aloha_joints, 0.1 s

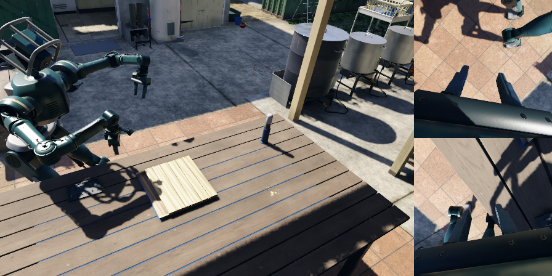R joints 84 35 -79 95 92 -93 44, 474 -115 95, -3 13 -99, 28 -95 -13, 47. L joints 89 63 -72 95 108 -103 -74, 441 304 173, -10 -28 -96, -94 34 -1, 54. Torso joints 265. Base. Camera 1083 -1205 1104, -11 78 -61, 98 18 6
[1.555, 1.102, -1.262, 1.656, 1.890, -1.790, -1.288, 0.49, 1.474, 0.605, -1.375, 1.666, 1.599, -1.625, 0.769, 0.42, 0.265, 0.000, 0.000, 0.000]

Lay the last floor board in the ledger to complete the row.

[1.555, 1.101, -1.263, 1.653, 1.890, -1.791, -1.290, 0.49, 1.474, 0.603, -1.375, 1.664, 1.598, -1.624, 0.769, 0.42, 0.265, -0.014, -0.026, 0.048]
